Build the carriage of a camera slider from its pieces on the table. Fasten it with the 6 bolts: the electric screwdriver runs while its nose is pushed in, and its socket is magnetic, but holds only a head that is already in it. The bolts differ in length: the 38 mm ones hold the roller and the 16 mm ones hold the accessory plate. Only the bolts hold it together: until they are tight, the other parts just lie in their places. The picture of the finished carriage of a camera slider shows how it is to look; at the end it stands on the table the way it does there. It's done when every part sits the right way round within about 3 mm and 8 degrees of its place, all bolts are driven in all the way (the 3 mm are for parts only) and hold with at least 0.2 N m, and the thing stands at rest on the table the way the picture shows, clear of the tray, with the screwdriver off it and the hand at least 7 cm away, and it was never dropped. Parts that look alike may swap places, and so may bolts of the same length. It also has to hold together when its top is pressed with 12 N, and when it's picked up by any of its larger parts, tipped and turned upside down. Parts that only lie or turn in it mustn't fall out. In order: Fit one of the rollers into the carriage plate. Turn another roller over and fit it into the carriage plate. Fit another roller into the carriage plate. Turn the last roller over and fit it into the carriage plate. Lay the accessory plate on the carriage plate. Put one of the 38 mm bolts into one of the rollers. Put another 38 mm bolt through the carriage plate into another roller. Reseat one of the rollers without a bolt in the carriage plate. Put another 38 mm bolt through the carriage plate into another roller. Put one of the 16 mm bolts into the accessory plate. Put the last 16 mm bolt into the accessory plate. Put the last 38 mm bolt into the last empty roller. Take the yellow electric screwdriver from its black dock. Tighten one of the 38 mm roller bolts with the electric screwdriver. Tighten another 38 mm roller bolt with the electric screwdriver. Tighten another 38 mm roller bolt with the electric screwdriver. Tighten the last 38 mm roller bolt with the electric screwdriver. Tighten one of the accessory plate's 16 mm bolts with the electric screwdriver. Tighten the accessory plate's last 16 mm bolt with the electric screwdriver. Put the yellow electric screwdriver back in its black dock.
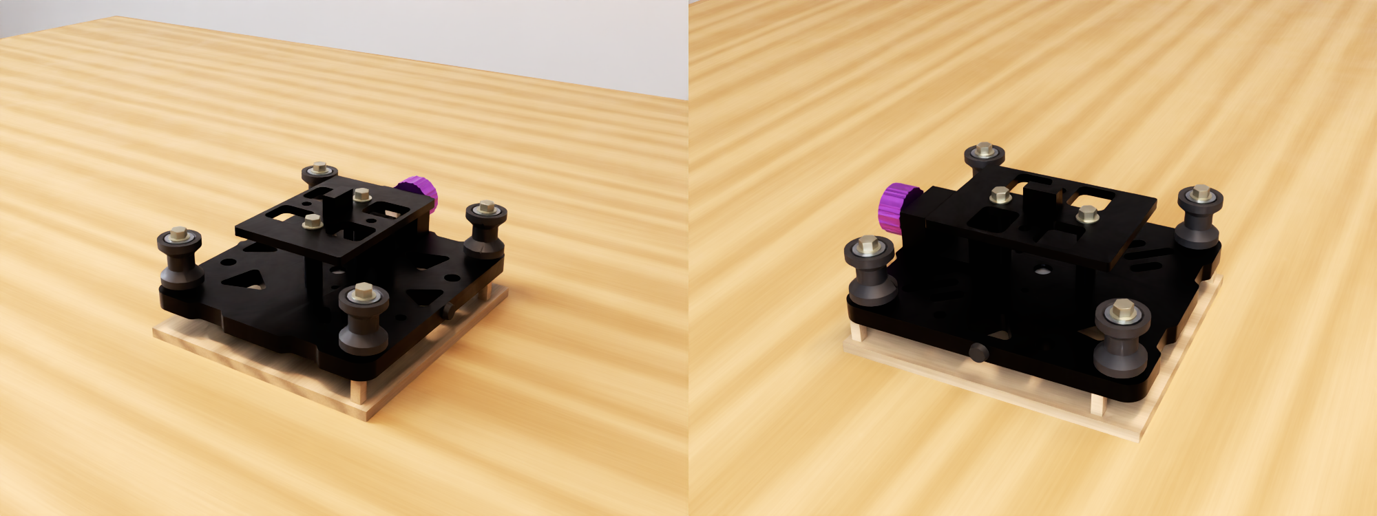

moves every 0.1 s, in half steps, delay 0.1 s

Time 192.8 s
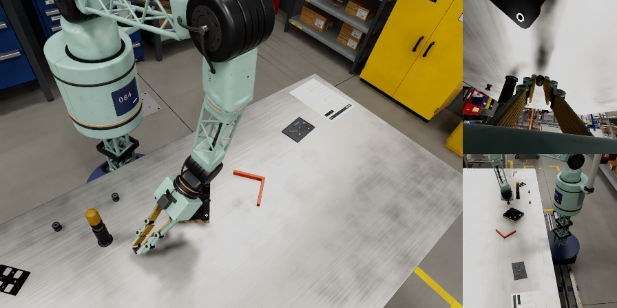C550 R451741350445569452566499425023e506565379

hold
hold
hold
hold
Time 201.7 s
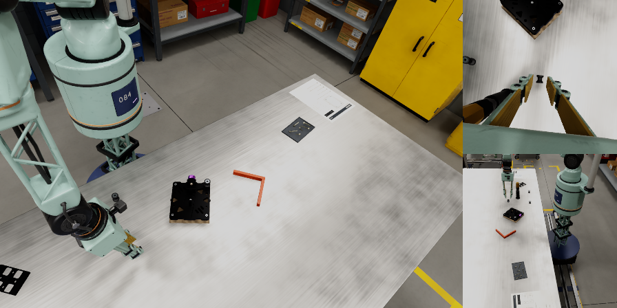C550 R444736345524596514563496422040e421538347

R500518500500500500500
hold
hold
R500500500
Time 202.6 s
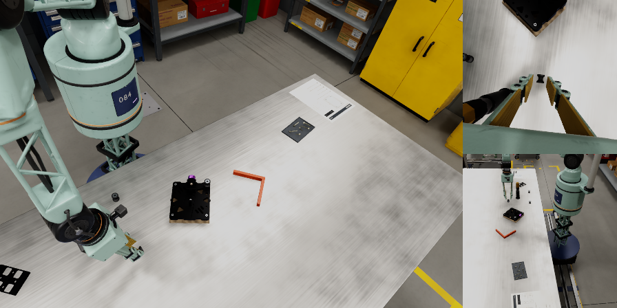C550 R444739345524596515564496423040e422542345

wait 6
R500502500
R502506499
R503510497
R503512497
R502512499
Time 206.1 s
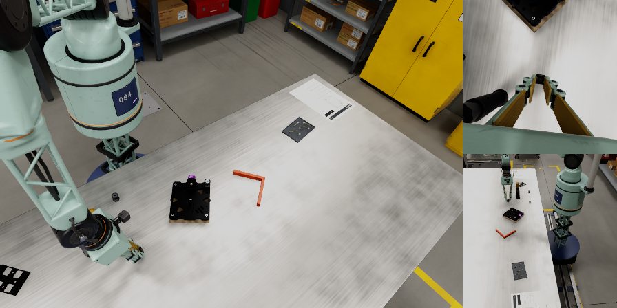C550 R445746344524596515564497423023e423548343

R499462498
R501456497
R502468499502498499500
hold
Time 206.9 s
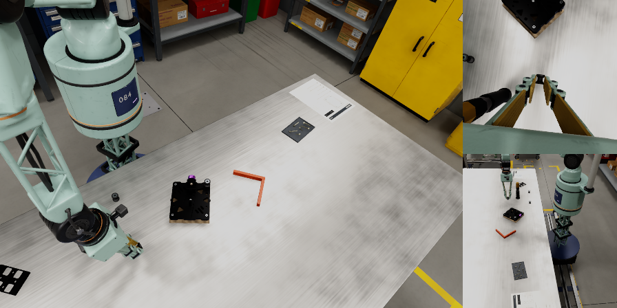C550 R445737344524596516564497423023e422540346

hold
hold
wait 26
R503490501
R505476502
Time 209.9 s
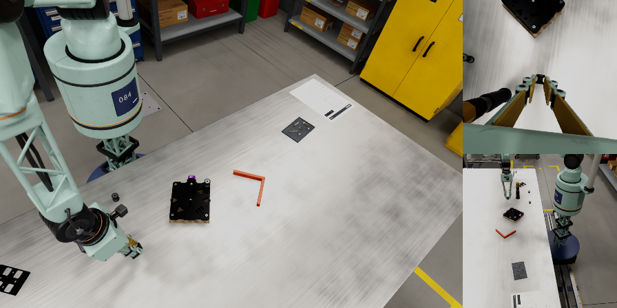C550 R445737344524596516564496423023e422540346

R517470511496502501500
R534476522492502501500
R541484530488504502500
R538492529490504502500
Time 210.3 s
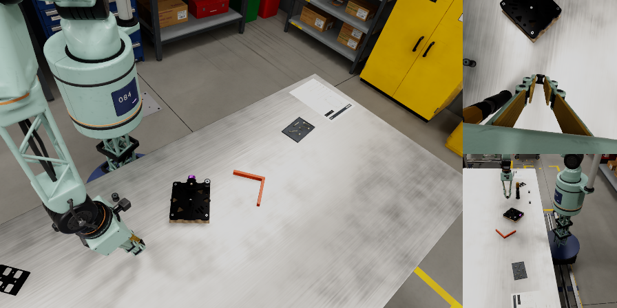C550 R449732346524596513563494423023e425534350

R532496524491504499500
R531498521492504496500
R529496521491504499500
R527496520492502501500
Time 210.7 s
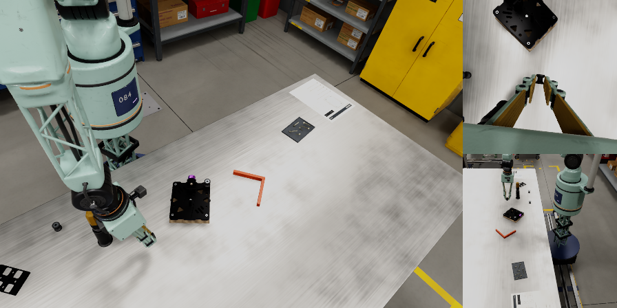C550 R456731352524597505561489422023e434531353

R524498519491502503500
R522498520491500503500
R524496519489500506500
R524498519488498509500
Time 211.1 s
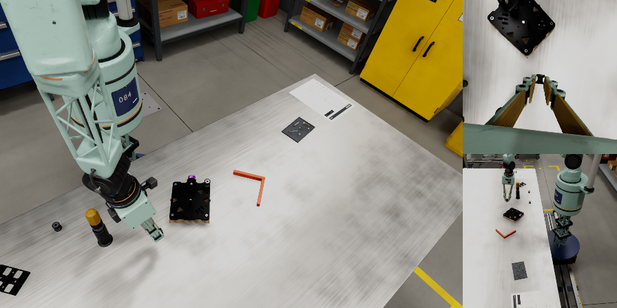C550 R461730356522598498560485422023e442530357

R525498516489496510500
R524496514488496513500
R524494514488496515500
R523496515489494517500
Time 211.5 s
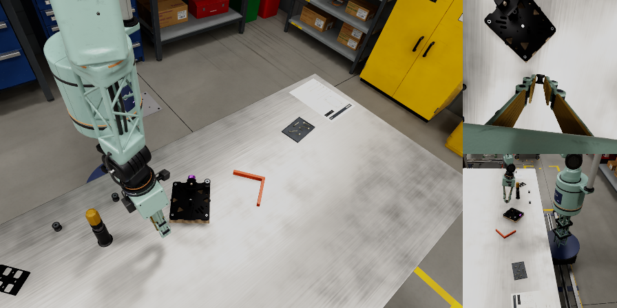C550 R467730359516598491563483424023e454528362

R521496516489494517500
R521496518489494517500
R521496518489492517500
R523498517487492517500
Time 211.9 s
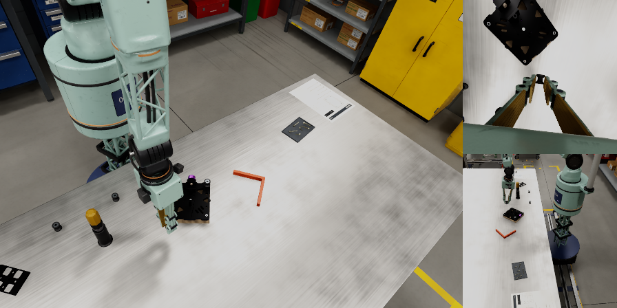C550 R471729363507599485568484428023e468527370

R525498516485492518500
R526500518482490521500
R526498518479488525500
R528498518475488526500
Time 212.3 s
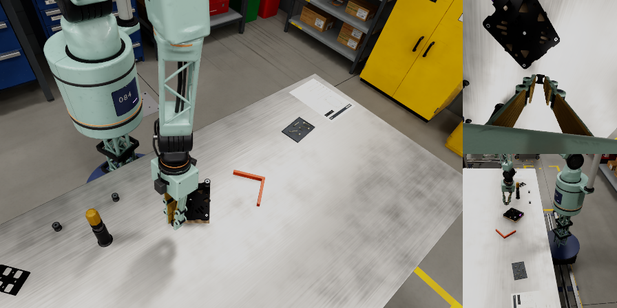C550 R477728366497597476574486434023e483528380

R528500519472486527500
R528500518470484528500
R525498516468484529500
R523496517467484525500
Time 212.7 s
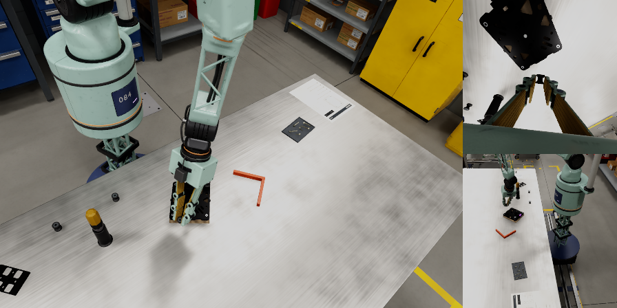C550 R482728370484590459582489444023e504534395

R523498517466482523500
R525498516466482523500
R527498516465482521500
R528498518466480519500
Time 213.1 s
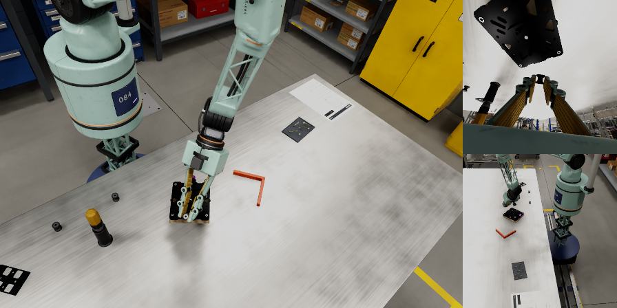C550 R487727373477576440590493457023e524545412

R528498518466478517500
R528498518465478515500
R530498519464478513500
R533500520464478513500
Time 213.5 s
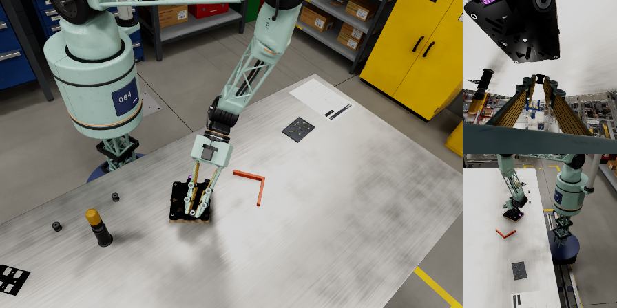C550 R492726377479559422596497471023e539562429

R535502521464478511500
R538508522465478509500
R537512525469478507500
R528522518478482504500
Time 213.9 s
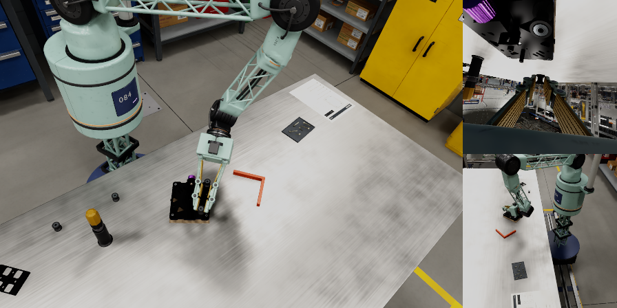C550 R499726382486538409599500485023e551582446

R517532506
R506526498
hold
R500502500
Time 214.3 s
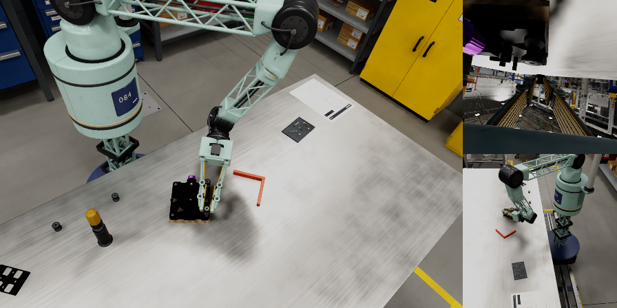C550 R503731384492528404600501492023e554598453

hold
hold
hold
hold
hold
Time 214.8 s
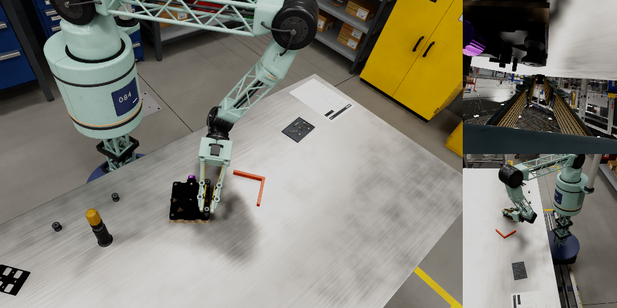C550 R503731384493529405600501493023e554597453

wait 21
R500504500
R501510502
R501512502
R499512503
R498510501
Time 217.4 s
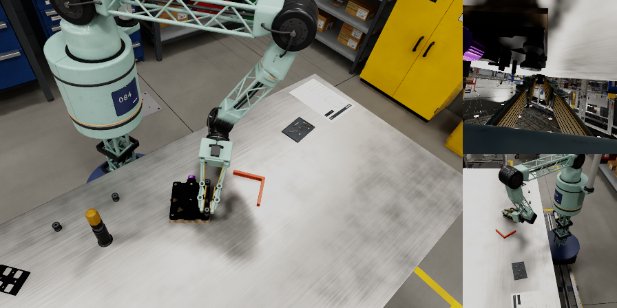C550 R503733384493529405600501493023e555599453

R500510500
R500510500
R501510502
R501510502
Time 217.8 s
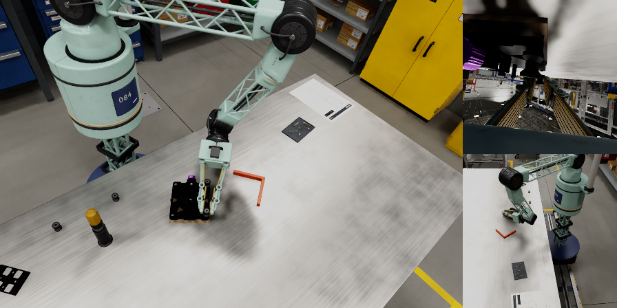C550 R503735384493529405600501493023e555601453

R500508500
R500508500
R500506500
R500504500
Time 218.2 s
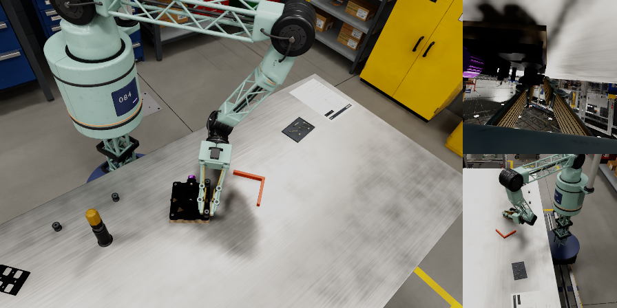C550 R503737384493529405600501493023e555603453

R497504499
R499506498
R500500500
hold
